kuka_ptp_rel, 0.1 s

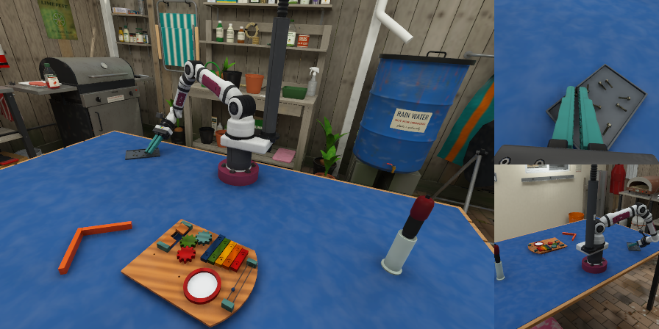R joints 113 65 82 32 82 9, 19 -440 26, 81 -7 -58, -8 -100 1, 6. Camera 786 292 485, -85 -28 -46, -34 94 7

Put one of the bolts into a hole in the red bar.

PTP_REL {A1 -1.54, A2 -2.10, A3 2.28, A4 -0.27, A5 -0.51, A6 -1.97}
GRIP(0.0)
